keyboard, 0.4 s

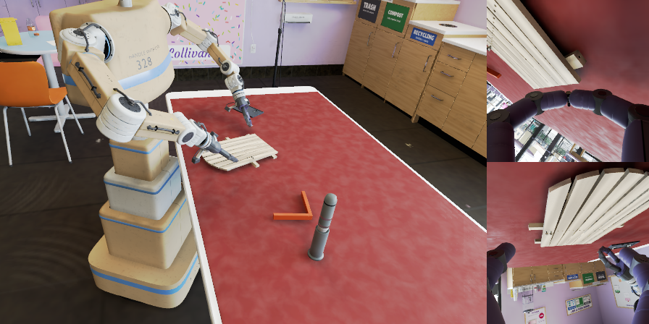R -37 652 1044, 42 65 64, -73 -18 66, 110, tips 0 -64 146, 0 63 147. L 78 712 1367, 38 69 -61, 21 58 79, 1, tips 0 9 130, 0 -8 131. Base. Camera 758, 3 56 83, 100 -6 0

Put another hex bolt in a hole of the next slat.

L> a1 r2 s31 k12 q12 j9 x1
